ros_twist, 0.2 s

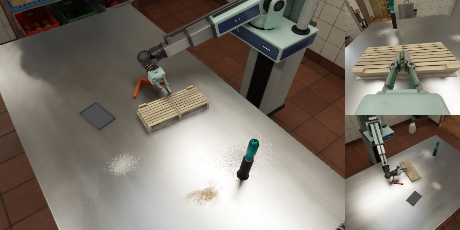R 676 38 76, 10 98 -16, 99 -11 -4, 6. Base. Camera 1202 821 987, -38 -54 -75, -82 58 0

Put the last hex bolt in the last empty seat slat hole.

twist: {linear: {x: 0.000, y: -0.001, z: -0.006}, angular: {x: 0.00, y: 0.00, z: 0.00}}
gripper: {position: 0.006}
cmd_vel: {linear: {x: 0.000, y: 0.000}, angular: {z: 0.00}}
